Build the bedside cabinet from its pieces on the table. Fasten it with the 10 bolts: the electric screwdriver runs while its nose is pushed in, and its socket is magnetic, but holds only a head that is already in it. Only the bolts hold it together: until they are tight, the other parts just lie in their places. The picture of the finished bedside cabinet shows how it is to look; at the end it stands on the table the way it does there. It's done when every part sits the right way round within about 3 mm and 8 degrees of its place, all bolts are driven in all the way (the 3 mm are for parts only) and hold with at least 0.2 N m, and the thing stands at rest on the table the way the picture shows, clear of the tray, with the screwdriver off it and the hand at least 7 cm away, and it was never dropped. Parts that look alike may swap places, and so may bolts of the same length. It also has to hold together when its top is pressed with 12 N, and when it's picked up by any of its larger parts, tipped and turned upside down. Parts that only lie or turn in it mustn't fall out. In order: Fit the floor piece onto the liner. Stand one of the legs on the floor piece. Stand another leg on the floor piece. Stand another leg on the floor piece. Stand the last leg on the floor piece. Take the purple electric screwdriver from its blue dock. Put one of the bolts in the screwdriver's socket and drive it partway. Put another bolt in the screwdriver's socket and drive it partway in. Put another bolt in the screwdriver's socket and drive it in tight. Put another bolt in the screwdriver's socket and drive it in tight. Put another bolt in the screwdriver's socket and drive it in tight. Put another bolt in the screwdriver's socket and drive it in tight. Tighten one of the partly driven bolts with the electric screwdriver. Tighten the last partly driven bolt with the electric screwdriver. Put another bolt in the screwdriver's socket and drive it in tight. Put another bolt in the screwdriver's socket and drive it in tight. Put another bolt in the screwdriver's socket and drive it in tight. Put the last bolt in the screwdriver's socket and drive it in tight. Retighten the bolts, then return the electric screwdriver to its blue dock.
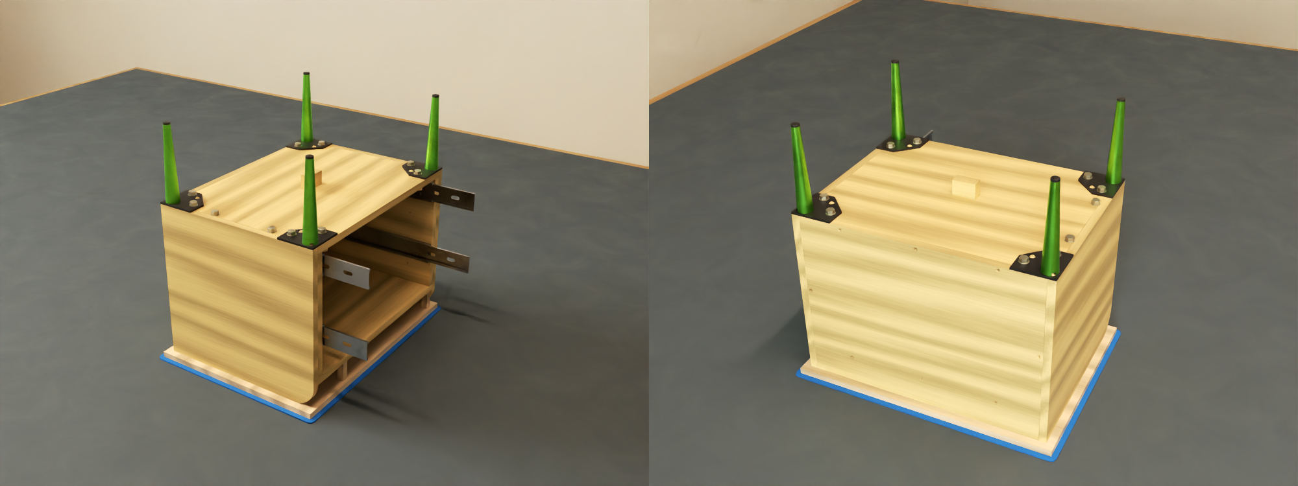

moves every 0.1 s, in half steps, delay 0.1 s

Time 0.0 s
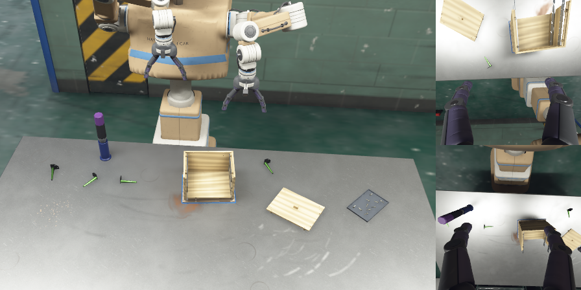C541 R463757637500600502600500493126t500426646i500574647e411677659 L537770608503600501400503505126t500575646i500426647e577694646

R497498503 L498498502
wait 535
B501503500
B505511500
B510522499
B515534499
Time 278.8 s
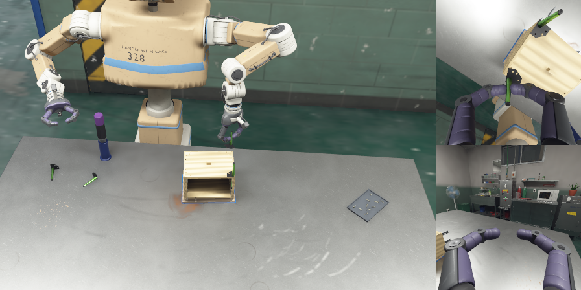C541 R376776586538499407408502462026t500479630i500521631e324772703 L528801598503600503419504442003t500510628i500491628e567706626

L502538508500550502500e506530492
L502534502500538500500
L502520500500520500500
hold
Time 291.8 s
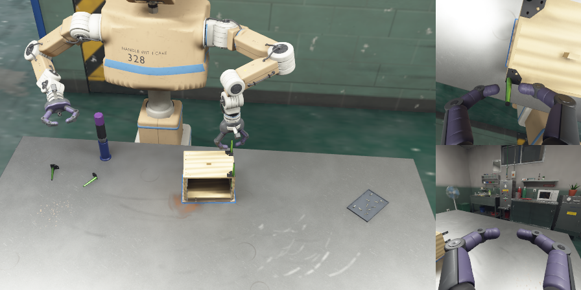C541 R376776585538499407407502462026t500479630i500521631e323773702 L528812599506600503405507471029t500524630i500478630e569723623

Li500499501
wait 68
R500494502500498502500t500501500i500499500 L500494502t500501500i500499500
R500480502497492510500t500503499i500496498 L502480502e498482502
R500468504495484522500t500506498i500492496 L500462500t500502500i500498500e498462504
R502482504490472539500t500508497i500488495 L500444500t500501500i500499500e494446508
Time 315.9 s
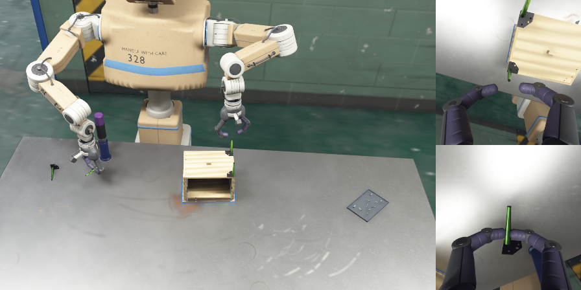C541 R398837592504600504427500569005t500489630i500510630e354745619 L528796599506600503405507471033t500525630i500475631e568707627

R562464495i500494497e557464477
R560464495e559456481
R562464495
R560468497500498500500
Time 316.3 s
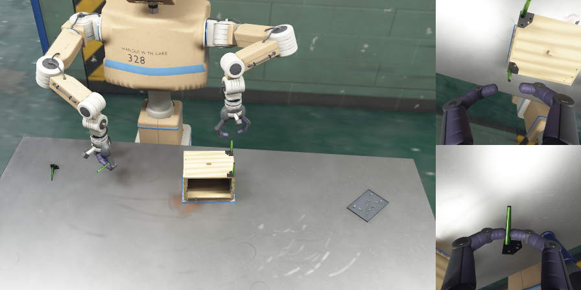C541 R410830590503600504427500569004t500489630i500510630e365737614 L528796599506600503405507471033t500525630i500475631e568707627

R560468497498494496500
R560466497493488490500
R556464497489480485500
R552466499487474479500
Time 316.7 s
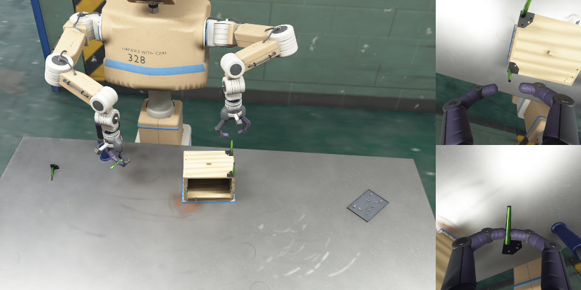C541 R423823589507600501424505564004t500489630i500510630e373733613 L529796599506600503405507471033t500525630i500475631e568707627

R548470495485470477500
R544474494483468475500e478492503
R544474494481468475500 Le498500498
R542474496479468475500
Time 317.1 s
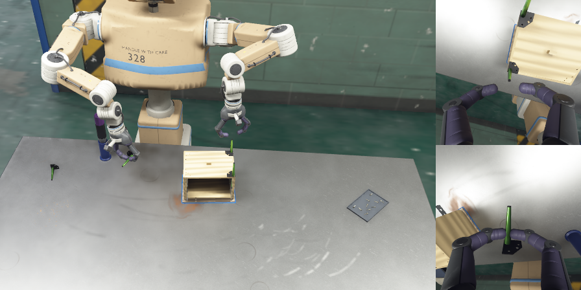C541 R434817587523597494414524545004t500489630i500510630e371731613 L528796599506600503405507471033t500525630i500475631e567706627

R540478500479468477500
R542470498477470477500
R542476500475470477500
R542476500475472477500
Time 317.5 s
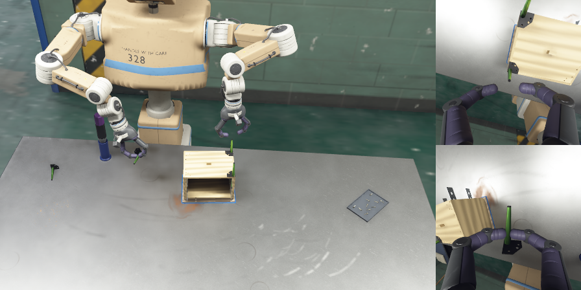C541 R443813587540590486412543520004t500489630i500510630e365732614 L528796599506600503405507471033t500525630i500475631e568706627

R544474498473472479500
R544472496471472480500
R544472496469472480500
R544474498467474480500
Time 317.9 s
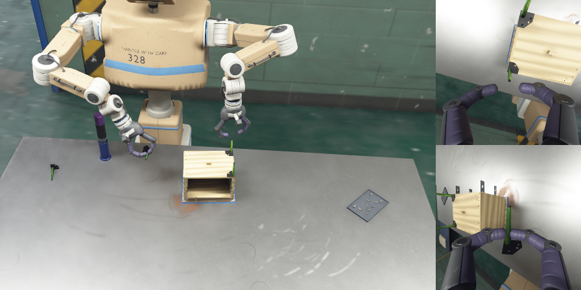C541 R453808585556580479417556493004t500489630i500510630e362734615 L529796599506600503405507471033t500525630i500475631e568707627

R544476498467476482500
R542478498467476482500
R544482498465478482500
R544486498465478482500
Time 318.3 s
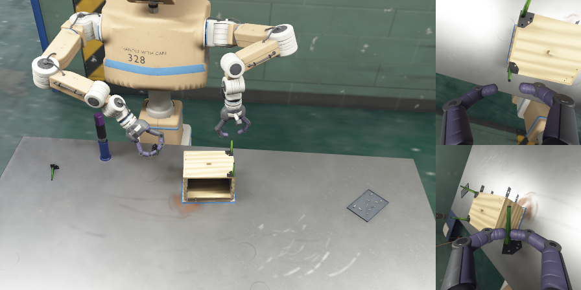C541 R462803584569567473428560465004t500489630i500510630e361738615 L529796599506600503405507471033t500525630i500475631e567707627

R546490497463480482500e512528501
R546492495461482484500
R548496497461484484500
R552496497459486484500
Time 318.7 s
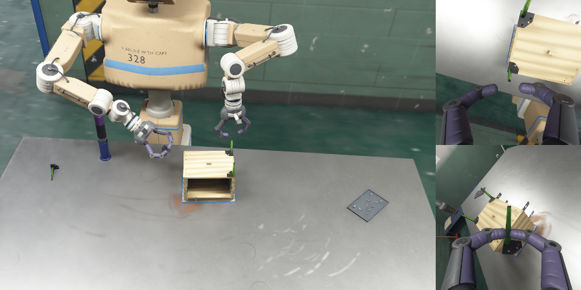C541 R473801582580551468441555441004t500489630i500510630e363743616 L528796599506600503405507471033t500525630i500475631e567706627

R552496497459490484500
R550496497457490486500e542534502
R546500497459490486500e550522499
R544504496459492486500e560518501
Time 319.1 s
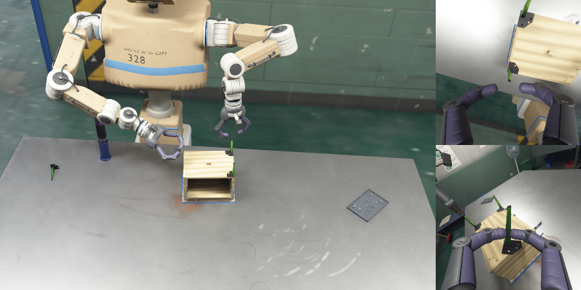C541 R484801581587533463452540422004t500489630i500510630e370751616 L528796599506600503405507471033t500525630i500475631e567707627

R538512496459494486500e572516502
R532522496457494488500e583522507
R524530497457494488500
R518536499459496486500
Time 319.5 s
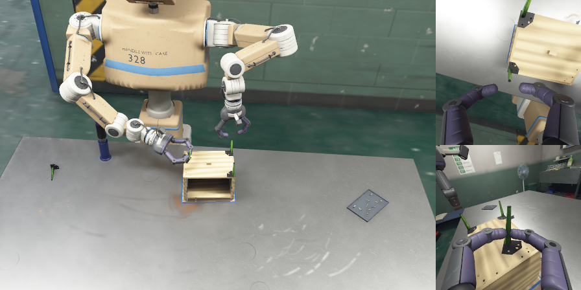C541 R492805579591514461459519411004t500489630i500510630e384754616 L529796599506600503405507471033t500525630i500475631e567707627

R510540501465498488500
R504534504471500492500
R500518504484502495500
R498504504
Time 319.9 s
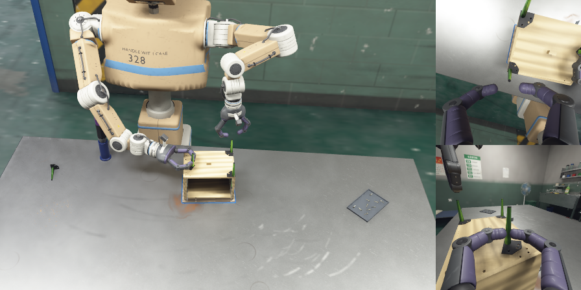C541 R494812578592499462462501408004t500489630i500509630e396769625 L528796599506600503405507471033t500525630i500475631e567707627

Ri500495498
hold
hold
Rt500504498i500494497
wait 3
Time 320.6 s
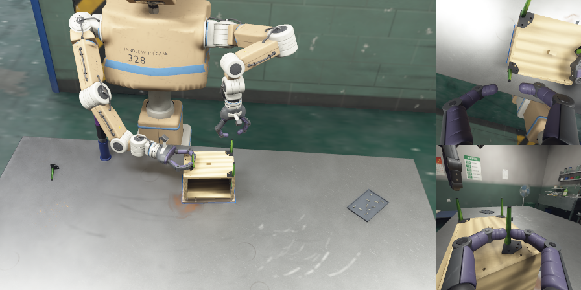C541 R494812578592499461461501408003t500489630i500509630e397771627 L528796599506600503405507471033t500525630i500475631e567707627

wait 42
R498498502
R498500502
R498500504
R498500504
hold
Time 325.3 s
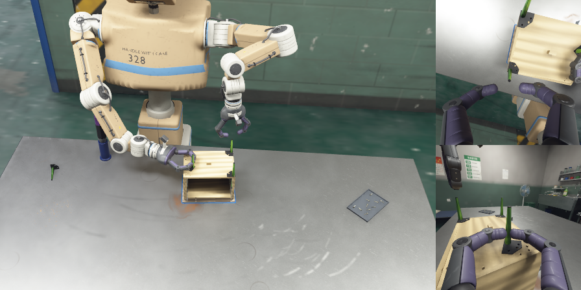C541 R494813578592499461461501408003t500489630i500509630e397772627 L528796599506600503405507471033t500525630i500475631e567707627

R496500502
hold
hold
R498498504
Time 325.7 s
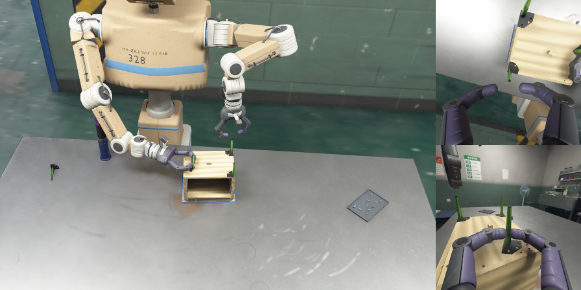C541 R494814578592498461461501408003t500489630i500509630e398772628 L528796599506600503405507471033t500525630i500475631e567707627

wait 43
Rt500502499i500496498
Rt500501500i500499500
Rt500498500i500501500
Rt500496500i500503500
Rt500493500i500507500
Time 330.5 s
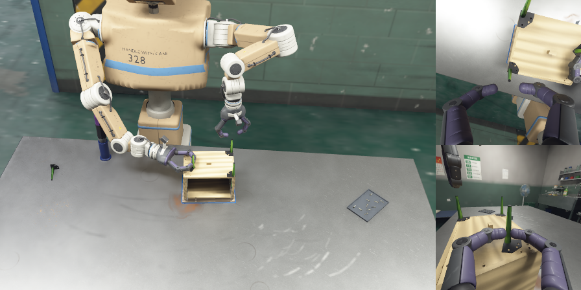C541 R494814578592499461461501408006t500488630i500511631e398773628 L528796599506600503405507471033t500525630i500475631e567707627

Rt500491500i500510500
Rt500494500i500507500
hold
hold
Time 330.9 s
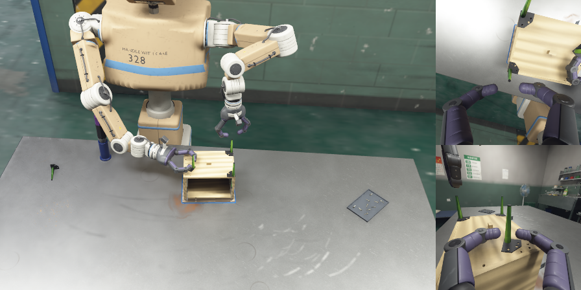C541 R494814578592499461461501408024t500479630i500520631e398773628 L528796599506600503405507471033t500525630i500475631e567707627

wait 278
R498486502506500500500t500499500i500501500
R498470502520500499500
R496454500532500496500
R494448502538502496500e460438458
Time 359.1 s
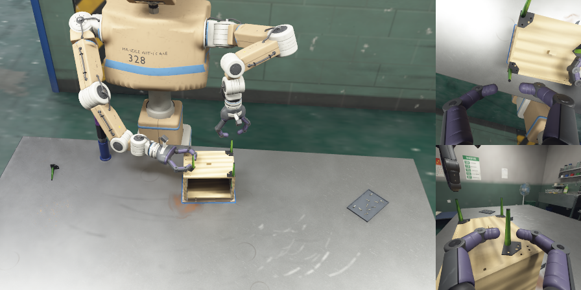C541 R494812578592501461461507408025t500478630i500520631e396769625 L529796599506600503405507471033t500525630i500475631e567707627

R492446504538502496500
R490446509540502496500
R488446509540502498500t500501500
R486446509538504498500
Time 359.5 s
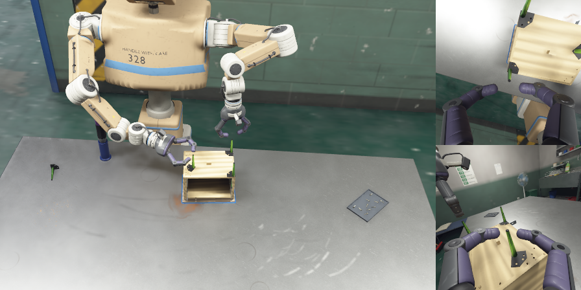C541 R493802579591509460460532414026t500478630i500521631e388756617 L528796599506600503405507471033t500525630i500475631e567707627

R474448509534504502500t500502500i500498499 L496488502500502500500t500499500i500501500
R449460513529502510500t500504498i500494497 L490470499500506500500e490474503
R421472514523500519500t500506497i500490495 L473462489500516500500t500498499i500502499
R399494518521500523500t500507497i500489495e416434501 L448470473500530502500t500497499i500505498e451468477
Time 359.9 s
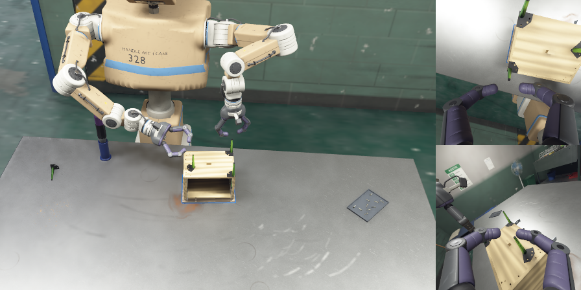C541 R488793581590520461456551426021t500481630i500519630e379742613 L528794599506600503404507473032t500525630i500476631e567705627

R391512518521502523500t500498502i500503503 L428486458500542502500t500495498i500507497
R387520518523502525500i500507504e409464519 L417496449500550502500t500500501i500499501
R385522520524502527500e407470527 L411500447500552504500t500502501i500497502
R385524520522502527500i500503501 L413500447498552504500
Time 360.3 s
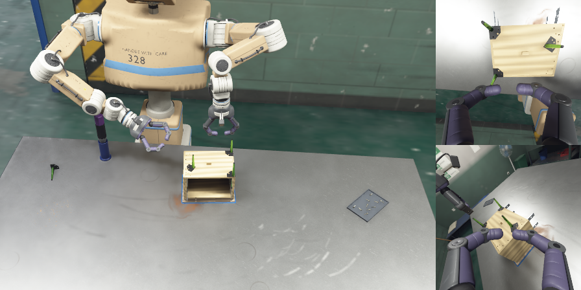C541 R466794585584540464447554435016t500482629i500515630e360730615 L514791591506600502400506499024t500521629i500481629e554700621

R387522520521504525500e426472534 L417502451498552504500
R389524520522504527500e432480536 L421508454498550504500
R393522518522504527500e440482537 L436514462498542504500
R395522516522504527500 L461526476498528502500e455520482
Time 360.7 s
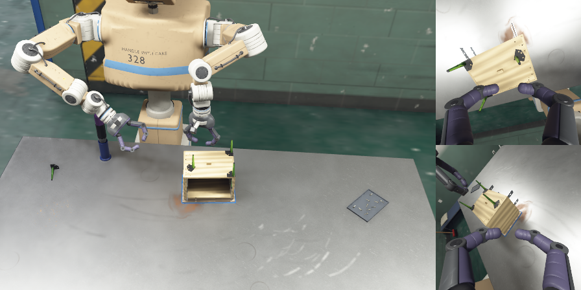C541 R443800589575559469436553445021t500481630i500518630e344725622 L496792580504600501407503535030t500523630i500477631e537700613

R393524518522506527500e456480533 L485528491498516500500
R393520516520506527500 L496512498
R391530518522506527500e464498532
R387528518522506527500
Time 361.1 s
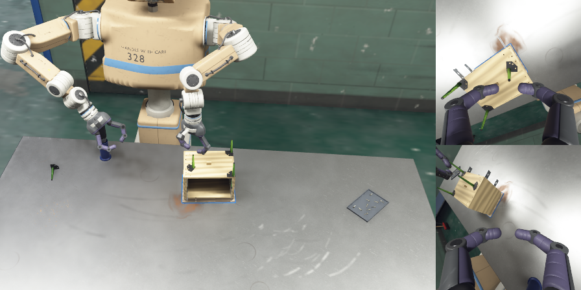C541 R421804592562574476425548455021t500481630i500518630e333721630 L490796577503600500413503549030t500523630i500477631e530702610

R389524520520508527500
R389522520518508529500e477494523 L502494502
R389532522520508529500
R393540520520508529500
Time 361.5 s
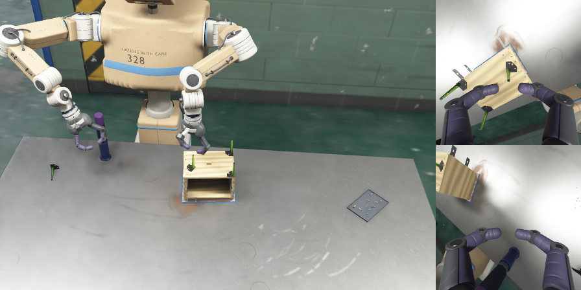C541 R398810597547587483415539465021t500481630i500518630e326720637 L490796577503600499413503548030t500523630i500477631e531703610

R399548520518508531500e500514500
R405548515516510531500
R403548515516510529500
R403546513516510529500e507520488
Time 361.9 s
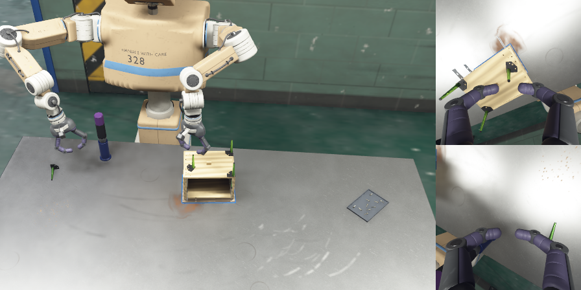C541 R376819600528596492407525474021t500481630i500518630e324722639 L490797577503600499412503548030t500523630i500477631e531704611

R403552515516510529500
R407554513514508529500
R424552510511506525500
R454548509507506520500
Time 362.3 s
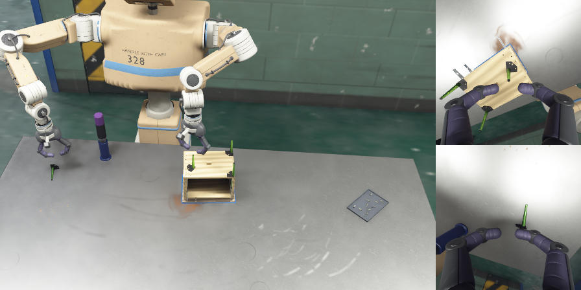C541 R355830603509600501402509482021t500481630i500518630e325726637 L490796577503600499412503548030t500523630i500477631e531703611

R480538507503504512500
R494520504
R500502502500500502500
hold
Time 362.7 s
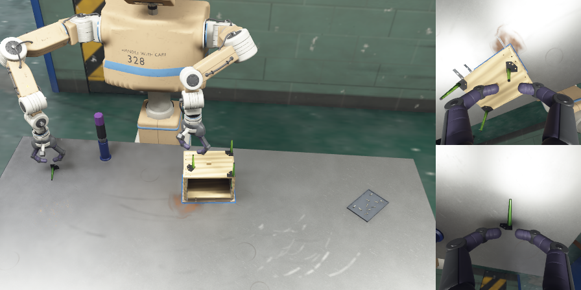C541 R348838604500600505401501485021t500481630i500518630e328730634 L490797577503600499412503548030t500523630i500477631e531703611

hold
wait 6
L502500502
L502516504
R502498502 L502538504500498502500
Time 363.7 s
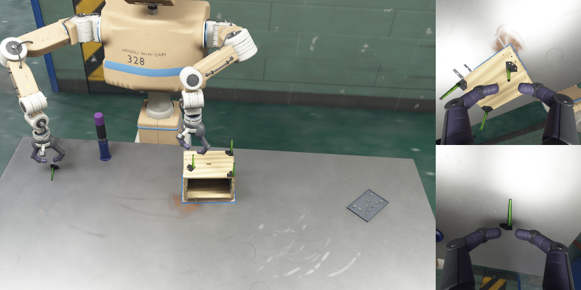C541 R348838604500600505401501485021t500481630i500518630e328730634 L490797577503600499412503548030t500523630i500477631e531704611

L502552506
L502554504
L502550506498500500500
L500542506
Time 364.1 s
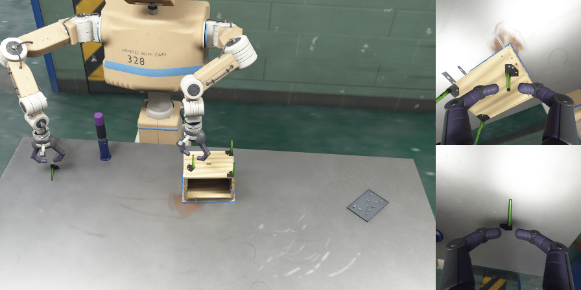C541 R348838604500600505401501485021t500481630i500518630e328730634 L490806577503600500412502547030t500523630i500477631e531710608

L500526506
hold
L502500502
hold
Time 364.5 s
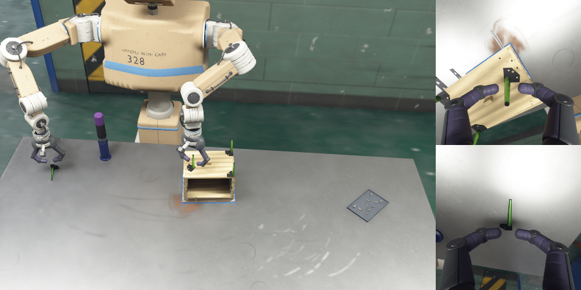C541 R348838604500600505401501485021t500481630i500518630e328730634 L490812578503600499412503548030t500523630i500477631e530714607

L502498502
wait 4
Lt500496500i500503500
Lt500497499i500504498
L502496498t500493497i500510495
Lt500491496i500514493
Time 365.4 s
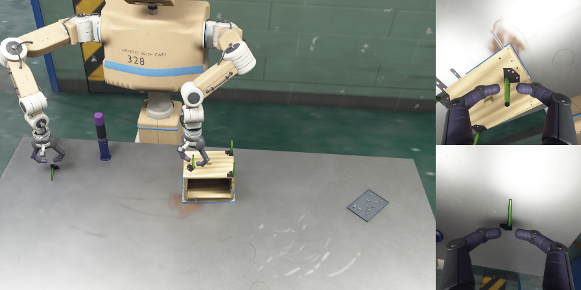C541 R348838604500600505401501485021t500481630i500518630e328730634 L490812578503600499412503547023t500520629i500480630e530714607

Lt500489495i500516492
Lt500491496i500513494
Lt500492498i500510497
Lt500491497i500511496
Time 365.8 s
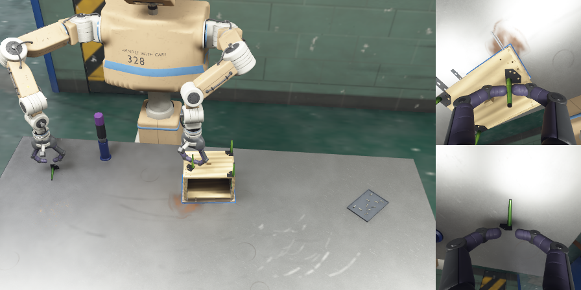C541 R348838604500600505401501485021t500481630i500518630e328730634 L490812577503600499412503547005t500512626i500491625e530714607

Lt500491496i500512495
Lt500490496i500513494
Lt500490495i500514493
R502496502 Lt500489494i500515492
hold
hold
Li500516491
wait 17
L504500502500490500500
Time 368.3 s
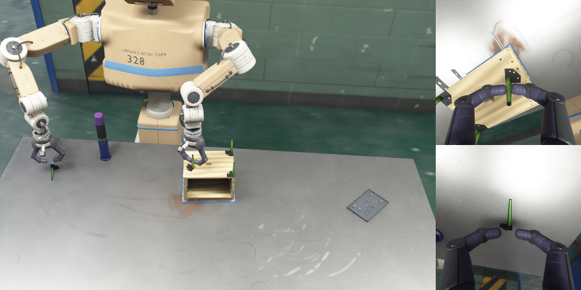C541 R348838604500600505401501485021t500481630i500518630e328730634 L490812577503600499412503547004t500511628i500490627e530713607

L504492502500468500500
L504484502500446500500
L502478502500436500500i500516490
L500476502500434500500
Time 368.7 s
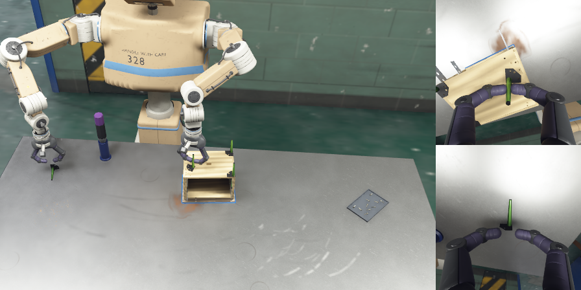C541 R348838604500600505401501485021t500481630i500518630e328730634 L491810576503600499404503529004t500511629i500491628e531713607

L502476502500434500500
L502476502500432500500i500516489
L502478502500432500500
L502478502500434500500
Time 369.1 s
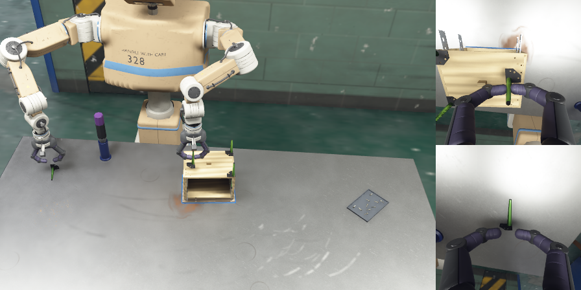C541 R348838604500600505401501485021t500481630i500518630e328730634 L492806576502600501402503482004t500511629i500491628e533713608

L502478504500434500500
L502478504500434500500t500490494e492484502
L502478504500432500500
L500478502500432500500e488482503
